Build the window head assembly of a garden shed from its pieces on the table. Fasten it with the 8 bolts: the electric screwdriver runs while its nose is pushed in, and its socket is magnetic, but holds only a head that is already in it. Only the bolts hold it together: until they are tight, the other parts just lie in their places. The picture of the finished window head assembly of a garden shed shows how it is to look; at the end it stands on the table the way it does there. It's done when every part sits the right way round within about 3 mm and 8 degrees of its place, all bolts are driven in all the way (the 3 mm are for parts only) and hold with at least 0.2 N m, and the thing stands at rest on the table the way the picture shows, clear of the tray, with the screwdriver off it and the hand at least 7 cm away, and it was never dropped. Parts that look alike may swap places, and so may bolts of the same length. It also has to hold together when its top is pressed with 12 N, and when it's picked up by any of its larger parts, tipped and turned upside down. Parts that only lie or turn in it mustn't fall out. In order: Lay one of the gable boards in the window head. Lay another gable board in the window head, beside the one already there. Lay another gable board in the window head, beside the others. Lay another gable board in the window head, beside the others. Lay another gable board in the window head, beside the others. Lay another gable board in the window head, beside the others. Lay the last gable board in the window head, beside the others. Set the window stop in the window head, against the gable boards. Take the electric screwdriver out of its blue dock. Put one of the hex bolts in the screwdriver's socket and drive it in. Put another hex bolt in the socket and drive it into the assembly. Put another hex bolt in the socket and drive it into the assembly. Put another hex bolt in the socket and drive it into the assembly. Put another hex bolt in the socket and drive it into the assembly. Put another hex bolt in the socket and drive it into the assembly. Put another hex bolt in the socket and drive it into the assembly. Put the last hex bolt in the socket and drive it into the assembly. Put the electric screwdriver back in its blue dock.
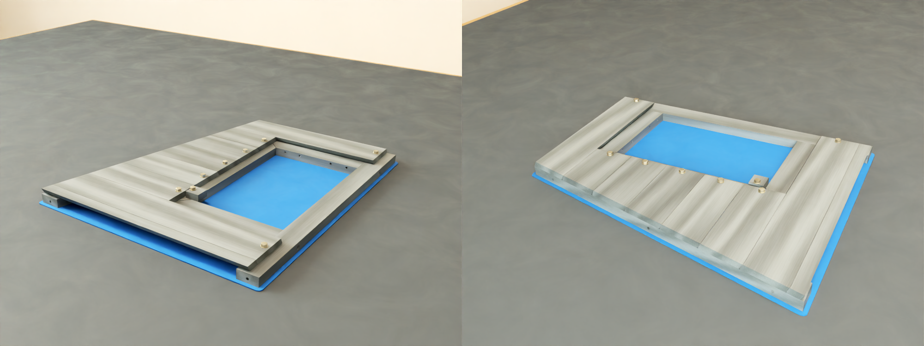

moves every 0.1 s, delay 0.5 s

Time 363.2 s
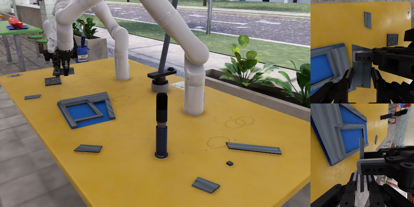C523 R380594570524558422517418445020e394478647 L391593572477587544473451583043e478486530

R477489502 L508505497494515506500
R482494498500500500510 L512508497493521507500
R487496497 L514510497491526509500
R492498498 L515511496490529510500
L516510496490530510500
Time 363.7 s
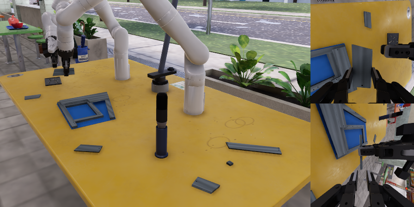C523 R372584580523558422517418445039e397474655 L391593572477587543478452585043e478486530

R499500499 L515510496491530509500
L516511496491531509500
L516512496491532509500
L516511496491532508500
L516511495491532508500
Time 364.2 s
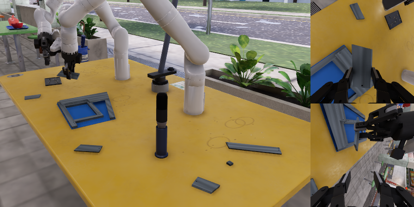C523 R365581580524558422517418445054e395475654 L398598570481590539525466591043e479485527

L517511496492533507500
L516511496492533507500
L516511495493533506500
L517512496493533506500
L517511496493533506500
